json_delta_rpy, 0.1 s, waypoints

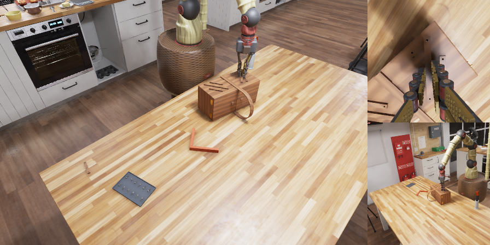R 484 -52 941, -1 0 -100, 77 64 0, 10. Base. Camera 1090 -1007 1587, -55 49 -67, 68 73 -2

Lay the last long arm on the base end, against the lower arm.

{"arm": {"position": {"x": 0.5, "y": -0.2, "z": -5.6}, "rotation": {"roll": -0.1, "pitch": 0.0, "yaw": -0.1}, "grip": 0.00}}
